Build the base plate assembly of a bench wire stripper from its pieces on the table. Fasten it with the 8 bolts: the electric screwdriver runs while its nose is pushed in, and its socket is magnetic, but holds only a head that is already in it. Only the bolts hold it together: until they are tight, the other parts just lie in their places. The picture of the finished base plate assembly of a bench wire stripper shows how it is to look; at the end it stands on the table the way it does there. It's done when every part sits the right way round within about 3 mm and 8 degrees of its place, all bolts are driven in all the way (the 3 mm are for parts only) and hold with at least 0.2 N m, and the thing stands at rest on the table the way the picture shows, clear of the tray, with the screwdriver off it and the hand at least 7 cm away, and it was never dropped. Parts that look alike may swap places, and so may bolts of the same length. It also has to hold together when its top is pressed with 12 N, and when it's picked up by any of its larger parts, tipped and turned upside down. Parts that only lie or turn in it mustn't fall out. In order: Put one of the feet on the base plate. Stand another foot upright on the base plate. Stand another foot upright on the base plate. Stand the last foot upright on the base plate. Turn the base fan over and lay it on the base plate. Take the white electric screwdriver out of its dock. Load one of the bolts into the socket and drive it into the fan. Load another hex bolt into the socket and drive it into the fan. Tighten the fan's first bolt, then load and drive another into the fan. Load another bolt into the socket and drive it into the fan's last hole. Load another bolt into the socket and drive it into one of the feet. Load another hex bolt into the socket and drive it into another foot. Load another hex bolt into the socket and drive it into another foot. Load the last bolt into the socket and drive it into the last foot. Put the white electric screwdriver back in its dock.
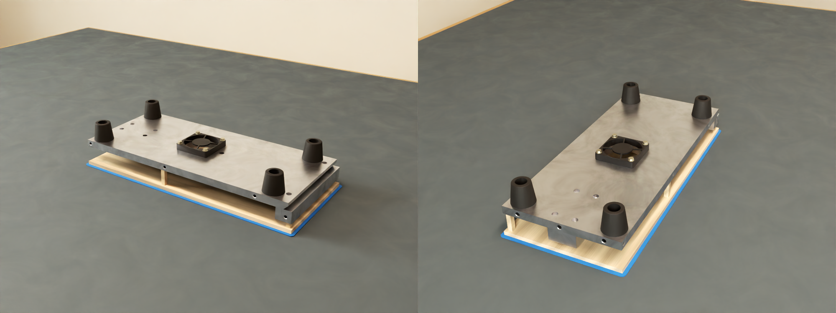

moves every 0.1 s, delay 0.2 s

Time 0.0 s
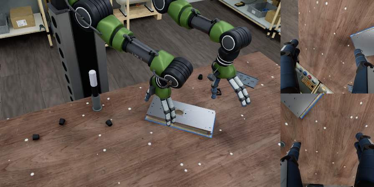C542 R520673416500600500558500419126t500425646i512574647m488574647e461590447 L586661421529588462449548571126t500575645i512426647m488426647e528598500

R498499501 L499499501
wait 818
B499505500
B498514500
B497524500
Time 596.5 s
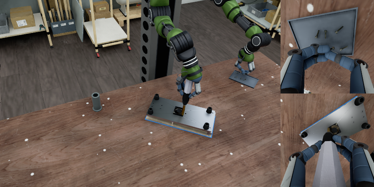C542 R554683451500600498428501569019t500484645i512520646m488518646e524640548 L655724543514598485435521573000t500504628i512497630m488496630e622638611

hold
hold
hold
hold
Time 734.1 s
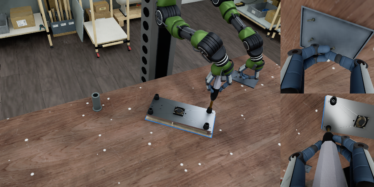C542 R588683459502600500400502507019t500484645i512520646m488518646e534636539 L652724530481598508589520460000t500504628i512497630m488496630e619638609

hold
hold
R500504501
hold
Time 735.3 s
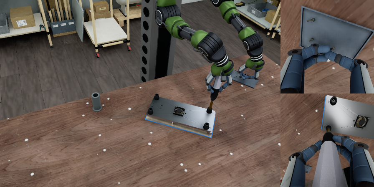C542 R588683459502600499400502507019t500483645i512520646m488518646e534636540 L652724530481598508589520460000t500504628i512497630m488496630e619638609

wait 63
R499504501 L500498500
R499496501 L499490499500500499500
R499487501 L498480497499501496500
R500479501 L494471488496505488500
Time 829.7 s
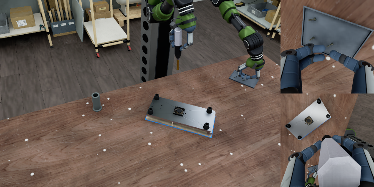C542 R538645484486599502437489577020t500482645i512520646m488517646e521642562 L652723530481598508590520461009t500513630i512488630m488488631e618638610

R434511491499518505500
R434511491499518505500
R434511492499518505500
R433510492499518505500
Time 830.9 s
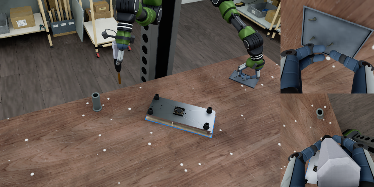C542 R472657473478597512498487599019t500482645i512520646m488517646e513641555 L652723530481598508590520461009t500513630i512488630m488488631e618638609

R442509493499516504500
R458514495499512503500
R475515498499507502500
R489510499
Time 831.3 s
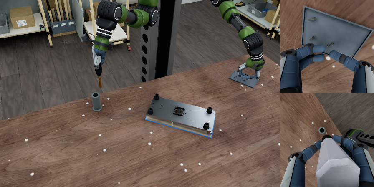C542 R454661471477596516516488598019t500482645i512520646m488517646e508640550 L652723530481598508590520461009t500513630i512488630m488488631e618638609

hold
hold
R500498501500500501500
hold
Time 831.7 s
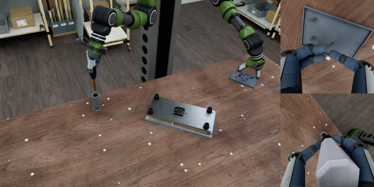C542 R449665470476596516520489597019t500482645i512520645m488517646e507639549 L652723530481598508590520461009t500513630i512488630m488488631e618638609

hold
hold
hold
hold
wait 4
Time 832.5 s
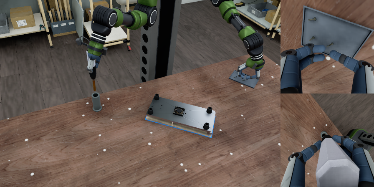C542 R449665470476596516520489597019t500482645i512520645m488517646e507639549 L652723530481598508590520461009t500513630i512488630m488488631e618638609

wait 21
Rm500481493
hold
hold
hold
Rt500529485
hold
hold
R500501501498500499500
R499506501497500498500
R499511500496500498500i500474487
R499513500497500498500
R499517500
R499519501
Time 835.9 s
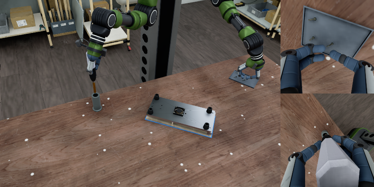C542 R449668469478597513520492598019t500482645i512520646m488517646e507640550 L652723530481598508590520461009t500513630i512488630m488488631e618638609

R499522502499500500500
R500522502
R500522501
R500521501
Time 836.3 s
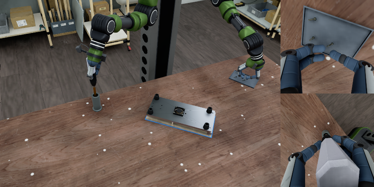C542 R448676469478597512520492598019t500482645i512520646m488517646e508640552 L652723530481598508590520461009t500513630i512488630m488488631e618638609

R500521501
R501521502
R501521502
R501519502
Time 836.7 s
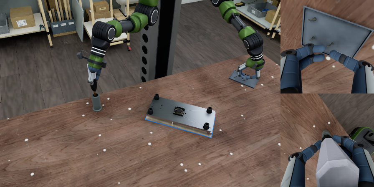C542 R448684469478597512520492598019t500482645i512520646m488517646e508640553 L652723530481598508590520461009t500513630i512488630m488488631e618638609

R501514502
hold
hold
hold
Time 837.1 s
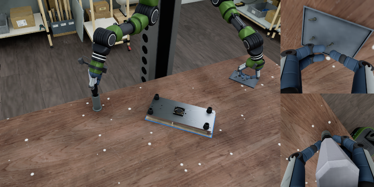C542 R448689469478597512520492598019t500482645i512520645m488517646e509641554 L652723530481598508590520461009t500513630i512488630m488488631e618638609

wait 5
R500498502
R500501501
R500503501
R501505501
R501505501
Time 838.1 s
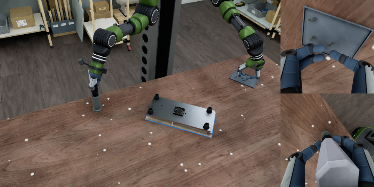C542 R448690469478597512520492598019t500482645i512520645m488517646e509641554 L652723530481598508590520461009t500513630i512488630m488488631e618638609

R501505501
R500504501
hold
R500498502
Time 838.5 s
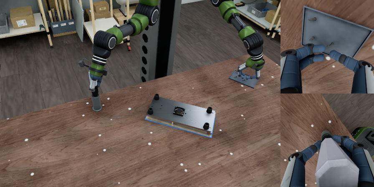C542 R449692469478597512520492598019t500482645i512520645m488518646e509641554 L652723530481598508590520461009t500513630i512488630m488488631e618638609

hold
hold
R500498501
hold
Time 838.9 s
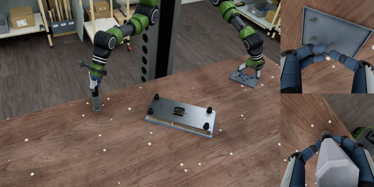C542 R449692469478597512520492598019t500482645i512520645m488517646e509641554 L652723530481598508590520461009t500513630i512488630m488488631e618638609

hold
hold
hold
hold
hold
hold
hold
hold
hold
Rm500481492
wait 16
Ri500474488
hold
hold
hold
hold
hold
hold
hold
hold
hold
hold
Rm500480492
hold
hold
hold
hold
R500499502t500517493i500485494m500489496
Rt500502500i500498500m500499500
Rt500499500i500501500m500501500
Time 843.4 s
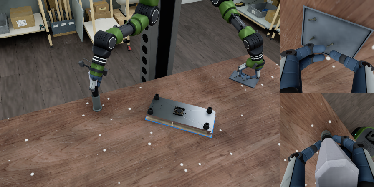C542 R449692469478597512520492598020t500482645i512520646m488518646e509641554 L652723530481598508590520461009t500513630i512488630m488488631e618638609

Rt500497500i500502500m500502500
Rt500497500i500503500m500504500
Rt500492500i500507500m500508500
Rt500483500i500516500m500518500
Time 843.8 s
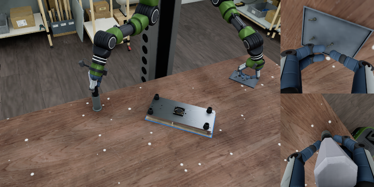C542 R449692469478597512520493598026t500478645i512523646m488520646e509641554 L652723530481598508590520461009t500513630i512488630m488488631e618638609

R500499501t500486500i500512500m500514500
Ri500507500m500509500
hold
R500493501
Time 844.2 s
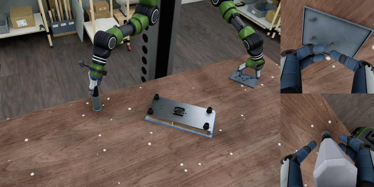C542 R448692469478597512520492598055t500464645i512536646m488535646e509641554 L652723530481598508590520461009t500513630i512488630m488488631e618638609

R499482501
R499468501
R500458502
R501452502
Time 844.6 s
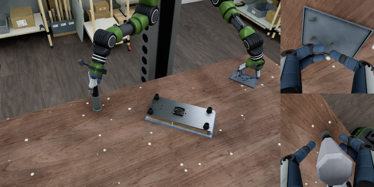C542 R448688469478597512520493598056t500463645i512536646m488536646e509640554 L652723530481598508590520461009t500513630i512488630m488488631e618638609

R501449502
R501450502498501497500t500502500i500499500m500499500
R500454503495502490500t500509499i500493500m500493500
R499462504492502485500t500518496i500487498m500487498
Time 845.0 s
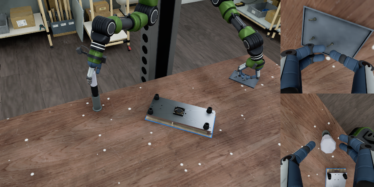C542 R449672469479597511520493598056t500463645i512536646m488536646e507640551 L652723530481598508590520461009t500513630i512488630m488488631e618638609

R498472505491502482500t500527491i500478495m500478495
R498482505492502485500t500526491i500478494m500478494
R499490504t500488504i500507502m500507502
hold
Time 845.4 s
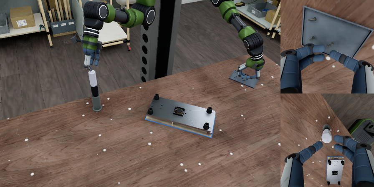C542 R448661470496600502522498598009t500489638i512516642m488516642e503639549 L652723530481598508590520461009t500513630i512488630m488488631e618638609

R501498501499500499500
R501499501
hold
hold
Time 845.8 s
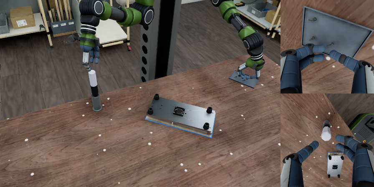C542 R449660470500600501522500598043t500469645i512529646m488529646e502639549 L652723530481598508590520461009t500513630i512488630m488488631e618638609

hold
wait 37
R499505500500500499500
R497516499
R496527498
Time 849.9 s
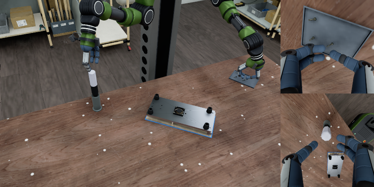C542 R449661470500600500522500598044t500469645i512530646m488530646e502639550 L652723530481598508590520461009t500513630i512488630m488488631e618638609

R498536500500500499500
R500540501
R500542502
R500542503
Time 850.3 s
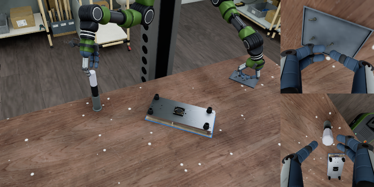C542 R448670469501600501522499598044t500469645i512530646m488530646e503639551 L652723530481598508590520461009t500513630i512488630m488488631e618638609

R500541503
R501536503
R501529502
R500520501
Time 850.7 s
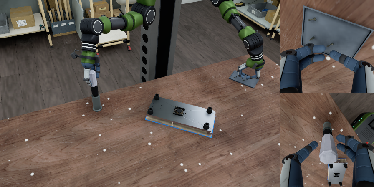C542 R447684470502600501522499598044t500469645i512530646m488530646e505640553 L652723530481598508590520461009t500513630i512488630m488488631e618638609

R500514500
R500510501
R500507501
R500505501
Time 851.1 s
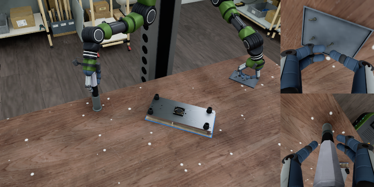C542 R448691470502600501522499598044t500469645i512530646m488530646e505640554 L652723530481598508590520461009t500513630i512488630m488488631e618638609

hold
hold
hold
hold
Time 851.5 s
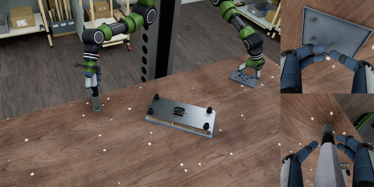C542 R447693469501600500522499598044t500469645i512530646m488530646e505640553 L652723530481598508590520461009t500513630i512488630m488488631e618638609

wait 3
R501502502
Rt500502500i500498500m500498500
Rt500505500i500495500m500496500
Rm500496500
Rt500505500i500496500m500496500
Rt500505500i500496500m500496500
Rt500505500i500496500m500496500
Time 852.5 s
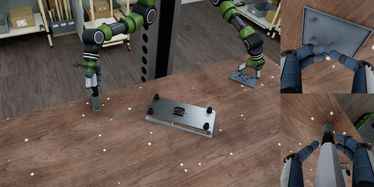C542 R447693469501600500522499598036t500473645i512526646m488526646e505640554 L652723530481598508590520461009t500513630i512488630m488488631e618638609

Rt500505500i500496500m500496500
Rt500505500i500496500m500496500
Rt500505500i500496500m500501500
Rt500499500i500496500
